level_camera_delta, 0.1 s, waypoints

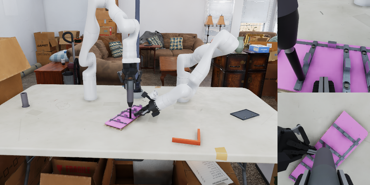R -46 369 1173, 0 100 1, -99 1 -15, 38. L -4 547 1196, -79 53 29, 35 0 94, 0. Camera 585, 0 33 94, 100 0 0

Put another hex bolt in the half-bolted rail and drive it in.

R500502500500501500491 L500503500500500499500
